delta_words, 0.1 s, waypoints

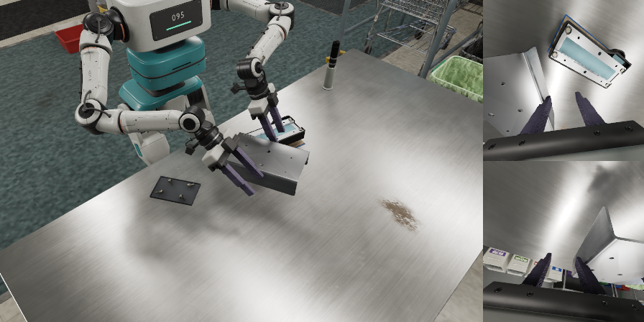R 47 834 753, 67 68 -30, 38 3 92, 60. L 131 836 968, 39 91 -11, 35 -3 94, 60. Base. Camera 1745, 1 70 71, 100 -1 0

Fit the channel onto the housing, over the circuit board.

R right 3 up 3 away 11 tipaway 1 ccw 1 tipright 1 open 4 L left 9 up 5 near 12 tipnear 2 tipleft 1 open 4 B499500514
